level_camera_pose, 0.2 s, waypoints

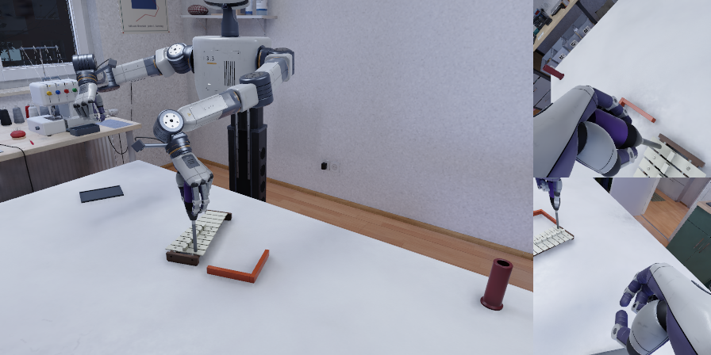R -557 325 1272, 31 95 -1, -2 0 -100, 0, tips 17 37 106, 19 58 108, 6 44 74, -10 40 66, -22 39 59. L -188 451 893, 1 100 1, -73 0 69, 27, tips 14 -23 124, 24 -65 125, 7 -65 125, -10 -44 56, -22 -42 51. Base. Camera 617, 0 38 93, 100 -1 0
R361581568531595499498500400000t500500500i500500500m500500500r500500500l500500500 L453613473501600501427500569027t500500500i500500500m500500500r500500500l500500500 B500500500

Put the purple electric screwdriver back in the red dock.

R360582568531595499498500400000i500498500 L453612473501600500432501573012t502464486i497516495m499514495l500500501
